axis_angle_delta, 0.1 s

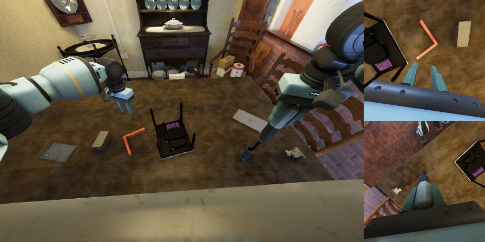R 350 -300 372, 0 -1 -100, 36 93 -1, 33. L 592 244 202, -6 2 -100, 40 92 0, 34. Base. Camera 142 -5 633, 64 -4 -77, -6 -100 0

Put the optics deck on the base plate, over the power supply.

right position: 0.0 0.0 0.1; gripper: 2.2
left position: 0.0 0.0 0.0
base: 0.0 -3.5 -0.1
